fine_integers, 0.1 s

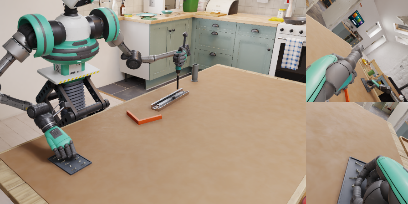R 488 -348 4, 15 20 -97, 98 -13 12, 0, tips 18 40 106, 19 52 108, 7 45 63, -10 43 56, -22 41 51. L 395 365 252, -27 -96 1, -96 27 1, 0, tips 65 -95 79, 22 -50 85, 5 -48 85, -12 -45 83, -30 -56 81. Base. Camera 1334 -843 658, -60 69 -41, 75 66 1
48777,-34813,445,-22930,-20408,-3708,0,1765,3967,10580,1937,5177,10777,654,4477,6300,-987,4267,5591,-2184,4144,5103,39543,36470,25242,10016,-13171,9988,0,6518,-9537,7929,2188,-5049,8484,496,-4750,8453,-1151,-4475,8303,-3046,-5558,8144,0,0,0

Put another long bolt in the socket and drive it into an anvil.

48712,-34893,1434,-22925,-20406,-3729,0,1946,5428,9625,2206,3737,9724,653,4397,6359,-996,4287,5557,-2124,4069,5141,39528,36496,26673,10027,-13195,9972,0,6444,-9553,7968,2197,-5058,8216,498,-4811,8148,-1163,-4538,8120,-3045,-5551,8117,-6,-6,-1
